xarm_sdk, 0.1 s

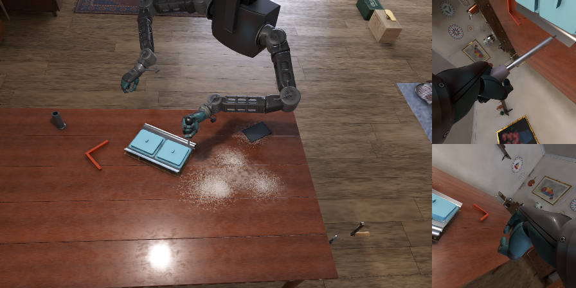R 619 -262 149, 42 0 -91, 91 0 42, 3, tips 17 34 106, 18 60 108, 6 43 74, -10 40 66. L 694 248 277, 81 58 -5, -58 81 5, 0, tips 36 -63 103, 20 -35 71, 6 -34 70, -9 -31 65. Base. Camera 1349 833 1419, -50 -33 -80, -64 77 8
right.set_servo_cartesian([619.1, -261.7, 149.5, 155.0, -0.2, 90.1])
right.set_gripper_position(23)
right.move_thumb(17.3, 34.2, 106.2)
right.move_index(18.2, 60.1, 107.9)
right.move_middle(6.3, 43.5, 73.9)
right.move_ring(-9.9, 40.5, 66.1)
left.set_servo_cartesian([693.8, 247.7, 276.9, 135.6, 85.7, 171.2])
left.set_gripper_position(0)
left.move_thumb(35.7, -62.6, 103.0)
left.move_index(19.6, -34.9, 71.4)
left.move_middle(5.5, -33.6, 70.4)
left.move_ring(-9.1, -30.5, 65.0)
base.move(0.0, 0.0, 0.0)

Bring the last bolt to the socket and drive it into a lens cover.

right.set_servo_cartesian([619.6, -260.9, 149.4, 155.0, -0.2, 90.0])
right.set_gripper_position(22)
right.move_thumb(17.4, 34.9, 106.5)
right.move_index(18.0, 59.4, 108.0)
right.move_middle(6.3, 43.5, 74.0)
right.move_ring(-9.9, 40.5, 66.2)
left.set_servo_cartesian([693.6, 248.7, 277.8, 138.7, 85.5, 174.1])
left.move_thumb(34.1, -65.2, 101.6)
left.move_index(21.3, -43.9, 57.5)
left.move_middle(5.1, -44.6, 59.6)
left.move_ring(-10.8, -40.5, 53.0)
base.move(0.0, 0.0, -1.8)
